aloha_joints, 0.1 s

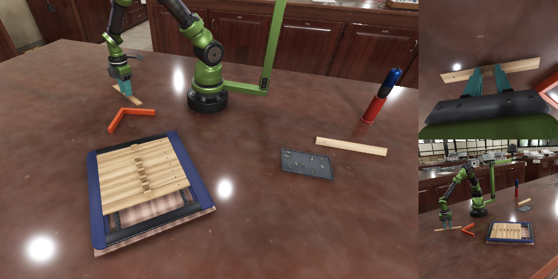R joints 43 35 -45 120 27 47 -98, 56 -351 18, 0 1 -100, 49 87 1, 31. Camera 785 231 508, -72 -20 -66, -29 96 2
[0.757, 0.617, -0.788, 2.094, 0.464, 0.827, -1.707, 0.33]

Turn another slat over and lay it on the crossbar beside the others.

[0.757, 0.617, -0.788, 2.094, 0.464, 0.827, -1.706, 0.00]
